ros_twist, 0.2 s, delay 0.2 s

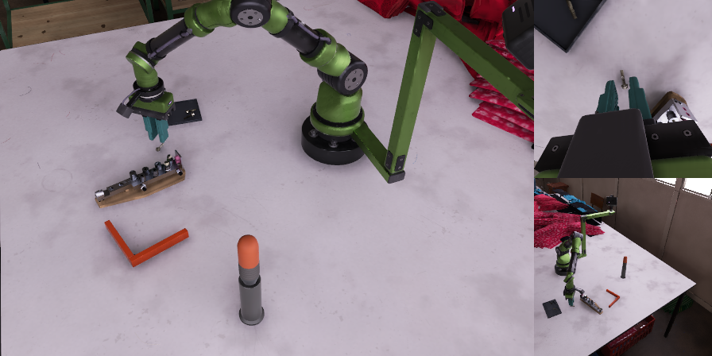R 420 -145 43, 0 0 -100, -76 65 0, 19. Camera 510 875 858, -25 -67 -70, -93 35 -1

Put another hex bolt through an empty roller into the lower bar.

twist: {linear: {x: 0.014, y: 0.018, z: -0.035}, angular: {x: 0.00, y: 0.00, z: 0.00}}
gripper: {position: 0.019}
